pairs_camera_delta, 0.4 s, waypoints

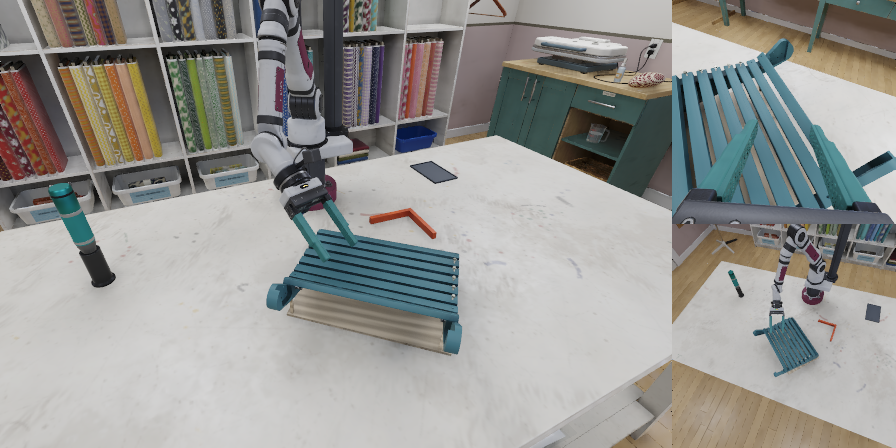R 4 42 664, 56 81 -19, -72 36 -59, 60. Camera 564, 0 -83 -56

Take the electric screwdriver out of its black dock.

position x=-147 y=-3 z=-1 rotation rx=-1.2 ry=+15.7 rz=+9.2
